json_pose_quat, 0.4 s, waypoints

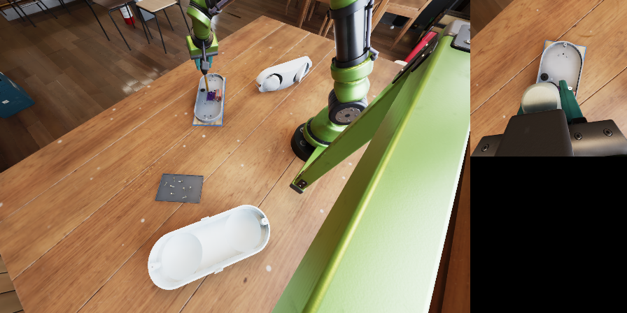R 510 61 156, 41 -23 -88, -50 -86 -1, 34. Camera 21 451 527, 30 -36 -88, -77 -64 0
{"arm": {"position": [0.510, 0.061, 0.156], "rotation": [0.057, 0.937, -0.254, 0.234], "gripper": 0.034}}

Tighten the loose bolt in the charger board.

{"arm": {"position": [0.511, 0.060, 0.150], "gripper": 0.001}}
